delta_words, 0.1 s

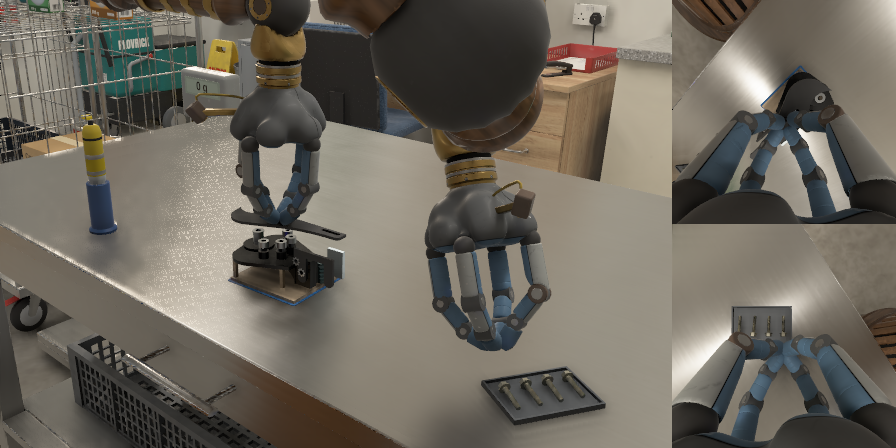R 187 432 719, 13 88 -45, -86 33 40, 2, tips 0 -12 174, 9 -1 173, 0 10 173, -9 -1 172. L -77 365 952, -2 100 1, -80 -2 60, 13, tips 0 20 177, 12 1 176, 0 -12 178, -10 1 178. Base. Camera 488, 0 37 93, 100 -1 0

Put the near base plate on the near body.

R up 1 close 2t500513491i479501485m500478485r520501486 L down 16 near 1 tipright 1 close 13t499494497i490498494m499514491r512497493 B500500500
